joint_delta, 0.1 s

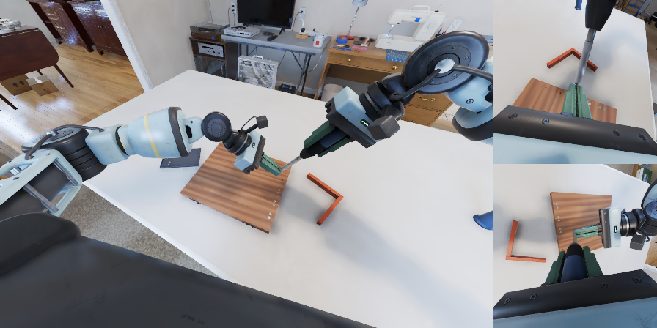R joints 126 38 -84 102 -71 72 -117, 510 -69 991, 0 50 -87, 0 87 50, 32. L joints 102 37 -80 101 105 -47 141, 510 7 878, 0 -79 -61, -100 0 0, 2. Torso joints 360. Base. Head 14 50. Camera 205 19 1256, 62 16 -77, 24 -97 0

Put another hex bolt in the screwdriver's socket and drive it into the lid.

R497498499499497497500468 L500500500500500500500498 B500500500 E500500
